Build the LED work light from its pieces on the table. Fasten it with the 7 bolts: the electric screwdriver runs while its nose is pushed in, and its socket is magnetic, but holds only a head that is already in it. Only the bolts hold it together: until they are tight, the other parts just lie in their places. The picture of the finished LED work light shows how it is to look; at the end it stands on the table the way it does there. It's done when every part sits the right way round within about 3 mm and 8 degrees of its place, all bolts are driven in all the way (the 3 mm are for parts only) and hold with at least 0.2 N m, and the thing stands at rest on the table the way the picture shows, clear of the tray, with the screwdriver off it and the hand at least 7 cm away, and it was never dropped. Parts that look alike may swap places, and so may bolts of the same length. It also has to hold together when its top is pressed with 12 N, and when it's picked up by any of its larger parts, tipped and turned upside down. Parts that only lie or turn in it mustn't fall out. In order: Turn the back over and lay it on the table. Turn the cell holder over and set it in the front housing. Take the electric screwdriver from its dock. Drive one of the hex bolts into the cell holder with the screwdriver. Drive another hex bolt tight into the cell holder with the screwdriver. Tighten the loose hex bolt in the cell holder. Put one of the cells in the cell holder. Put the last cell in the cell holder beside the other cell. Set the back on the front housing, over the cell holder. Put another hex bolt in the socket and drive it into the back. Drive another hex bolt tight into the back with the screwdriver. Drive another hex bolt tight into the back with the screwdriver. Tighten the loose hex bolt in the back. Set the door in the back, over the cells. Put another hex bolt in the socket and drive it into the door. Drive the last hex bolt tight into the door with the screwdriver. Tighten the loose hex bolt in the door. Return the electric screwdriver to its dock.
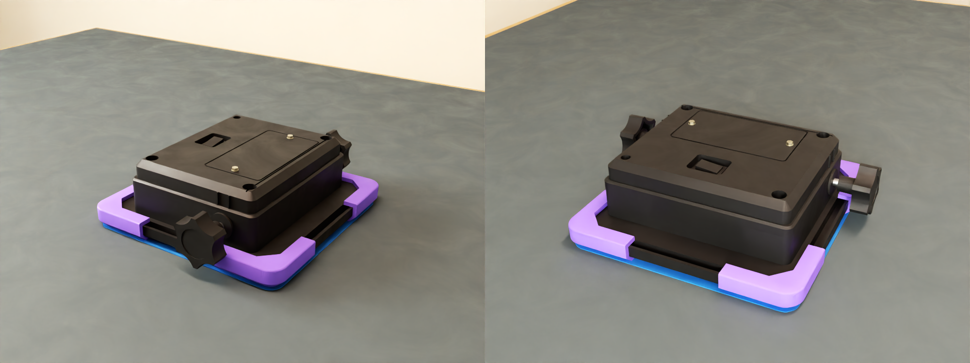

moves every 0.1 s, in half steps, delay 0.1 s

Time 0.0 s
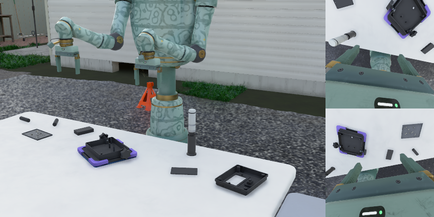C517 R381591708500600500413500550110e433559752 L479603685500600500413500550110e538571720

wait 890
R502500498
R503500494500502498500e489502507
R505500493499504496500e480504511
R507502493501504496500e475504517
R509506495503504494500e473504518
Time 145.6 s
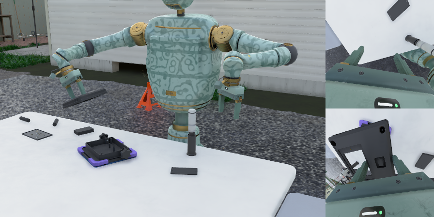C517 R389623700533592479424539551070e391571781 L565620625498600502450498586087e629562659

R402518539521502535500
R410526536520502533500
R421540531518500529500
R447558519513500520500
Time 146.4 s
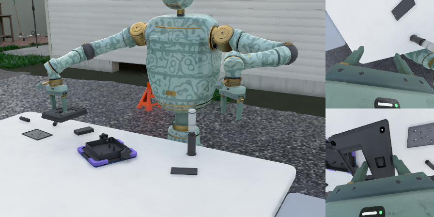C517 R365644709506600496418507557070e392577776 L566621624499600500450500586087e630562660

R502580500
R504578501
R506576501
R506578501
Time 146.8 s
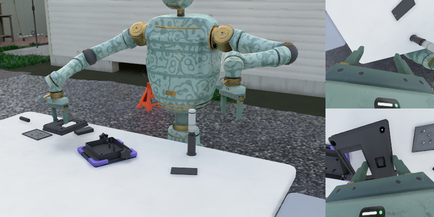C517 R365660710506600496418507557070e395584773 L566621624499600500450500586087e630562659

R504580501
R502572498
R502558498
R504536499
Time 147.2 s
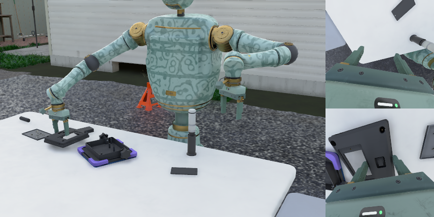C517 R365675710506600496418508557070e399591767 L566621624500600500450500586087e630562659

R504520499
R504512499
R502508498
R502504498
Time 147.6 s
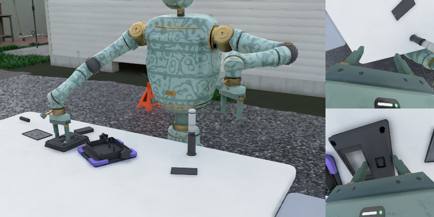C517 R366678709506600496418507557070e400593766 L566621624500600500450500586087e630562659

hold
hold
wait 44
R500498500500500500514
hold
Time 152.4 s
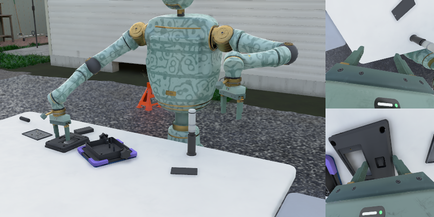C517 R366679709506600496418507557070e400593765 L566621624500600500450500586087e630562659

hold
hold
R502492502
R502478502
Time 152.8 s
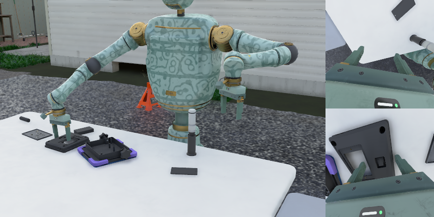C517 R366678709506600496418507557084e400593766 L566621624500600500450500586087e630562659

R502458500
R502440500
R508438513500504500497
R521452539502508502507
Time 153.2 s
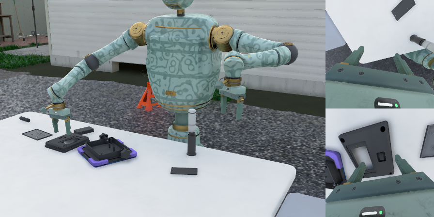C517 R367667710505600496419507558084e397588772 L566621624499600500450499586087e630562659

R533472565502512502504
R539492580504516501500
R540502586504520501496
R540506588504520501500
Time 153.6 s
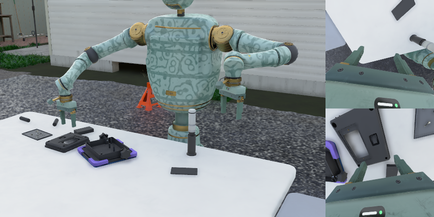C517 R374664725503600497425504567074e395579789 L566621624499600500450499586087e630562660

R540504586504518501496
R541502584502518502500
R538508576502518502500
R534520563502514500500
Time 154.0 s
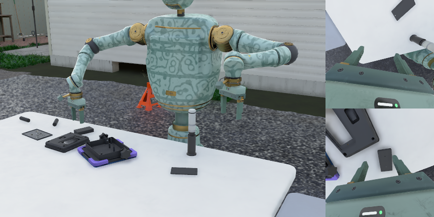C517 R383665742500600499435501576070e396568800 L566621624499600500450500586087e630562659

R524528542502510500500
R513530520
R503524505502502500503
hold
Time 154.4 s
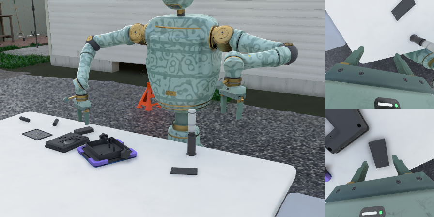C517 R386671748500600500439500579072e396569802 L566621624499600500450500586087e630562659

R500502500500500500496
hold
hold
hold
hold
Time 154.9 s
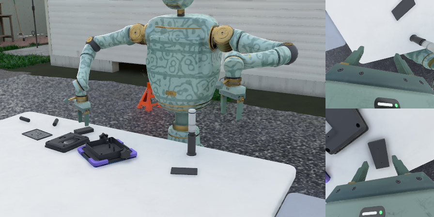C517 R386671748500600500439500579068e396569802 L566621624499600500450500586087e630562659

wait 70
R500506500
R498516500
R498528500
R498534500
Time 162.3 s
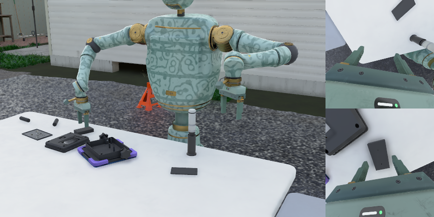C517 R385675748500600500439500579068e397572801 L566621624499600500450500586087e630562659

R500534502
R500526502
R500518502500500500500
R500514500
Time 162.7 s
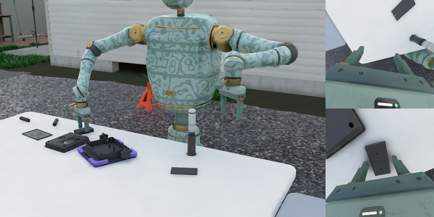C517 R385681748500600500439500579068e398576799 L566621624499600500450500586087e630562659

R500510500
hold
R500500500
R500500500500500500475
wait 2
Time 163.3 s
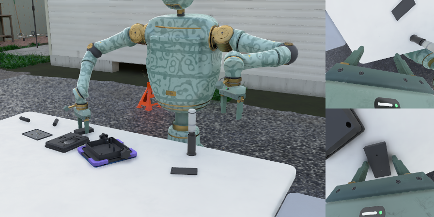C517 R385682748500600500439500579068e398578799 L566621624499600500450500586087e630562659

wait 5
R500498500500500500504
hold
hold
hold
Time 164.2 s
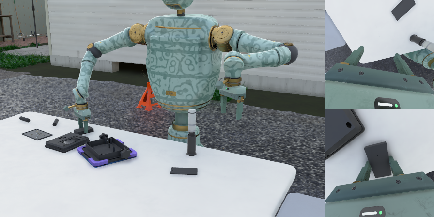C517 R385682748500600500439500579050e398577799 L566621624499600500450500586087e630562659

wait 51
R500498500 L500498500
R500488498 L500492500
R500474498 L502486500
R500462500 L504486503
R500454502 L504490503
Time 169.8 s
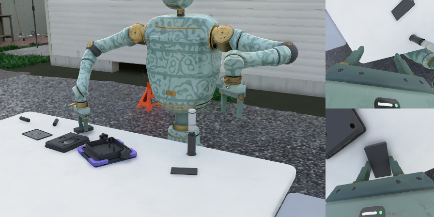C517 R385677747500600500439500579050e397574800 L566619624499600500450500586087e630561660

R500446502
R502444500
R502456500 L500498500500500498500
R502470500
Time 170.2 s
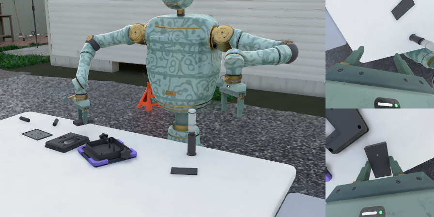C517 R385667748500600500439500579050e396566802 L567618624500600500450500586087e630561660

R500486498
hold
hold
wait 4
B500498500
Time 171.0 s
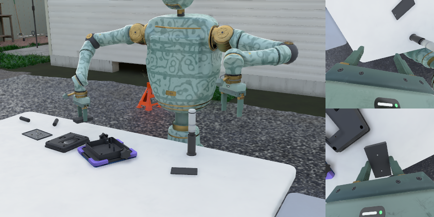C517 R385665747500600500439500579050e396565803 L567618624500600500450500586087e630561659

B500492500
B500486500
B500479500
B500473499
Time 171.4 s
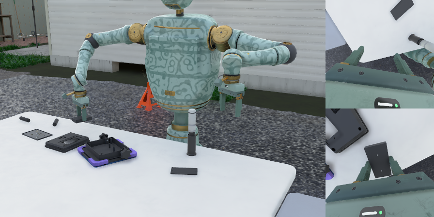C517 R382665749500600500439500579050e391565805 L563618626500600500450500586087e625561662

B500467499
B500462500
B500457500
B500452499
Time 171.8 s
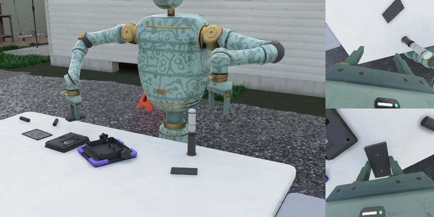C517 R369665757500600500439500579050e378565813 L550618634500600500450500586087e611561670

B500449499
B500447499
B500445499
B500443499
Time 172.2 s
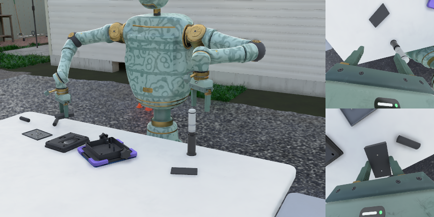C517 R350665768500600500439500579050e359565825 L531618645500600500450500587087e592561681

B500442500
B500443500
B499445499
B499447499
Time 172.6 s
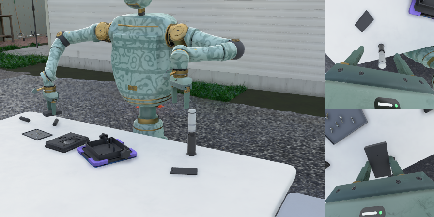C517 R329665781500600500439500579050e338565837 L510618657500600500450500587087e571561693

B500449499
B500453499
B500458499
B500462500
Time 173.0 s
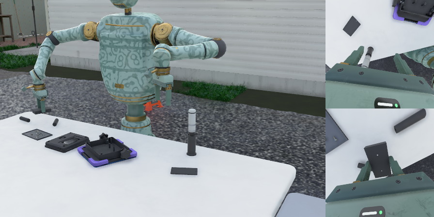C517 R312665792500600500439500579050e321565848 L492618667501600500450500587087e554561703

B500468500
B500474500
B500480500
B500486500
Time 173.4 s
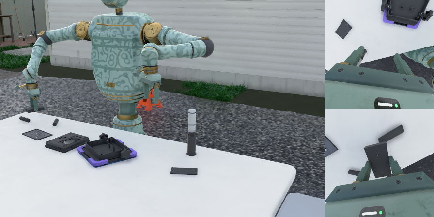C517 R301665798500600500439500579050e311565854 L481618674501600500450500587087e544561709

hold
hold
hold
hold
